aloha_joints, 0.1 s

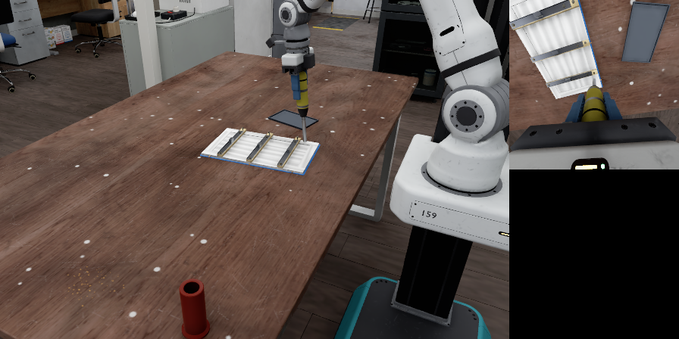R joints 111 29 103 -3 55 -15, -128 -461 166, 1 12 -99, -100 8 0, 34. Torso joints 463. Base. Camera 983 -33 603, -76 -40 -51, -46 89 0
[1.940, 0.498, 1.805, -0.054, 0.967, -0.263, 0.31, 0.463, 0.000, 0.000, 0.000]

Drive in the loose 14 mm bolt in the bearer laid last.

[1.942, 0.498, 1.807, -0.053, 0.965, -0.266, 0.00, 0.463, 0.000, 0.000, 0.000]
